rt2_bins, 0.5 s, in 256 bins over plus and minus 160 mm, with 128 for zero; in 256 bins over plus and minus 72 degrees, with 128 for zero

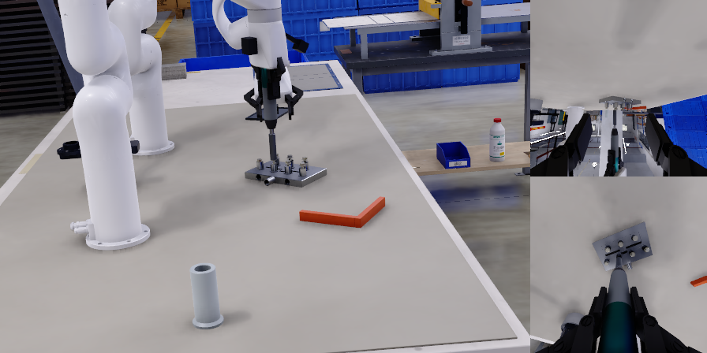R 386 -12 216, -1 0 -100, 50 -87 0, 30. L 403 280 88, -1 -77 -64, 100 -1 0, 70. Camera 347 -1870 588, 1 95 -30, 100 -3 -7

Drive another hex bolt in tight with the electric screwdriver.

0 127 128 123 128 128 128 255 128 128 128 128 128 128 54
